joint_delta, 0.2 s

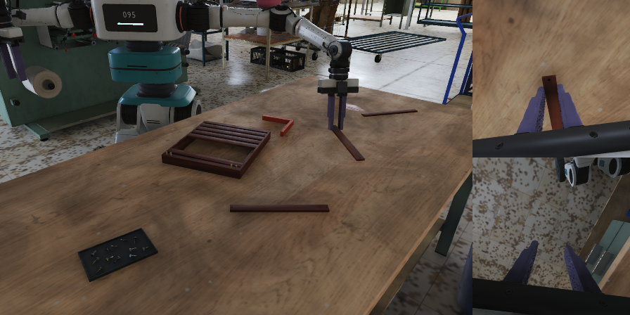R joints 76 78 -56 121 -82 108 -116, 350 -360 218, 0 0 -100, 35 94 0, 51. L joints 86 98 -104 58 -74 65 150, 283 772 63, 20 5 -98, -23 97 0, 24. Torso joints 326. Base. Camera 1479 581 559, -87 -12 -47, -14 99 0

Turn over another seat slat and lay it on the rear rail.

R503499502499503504500500 L503543546617453529513477 T498 B500500500
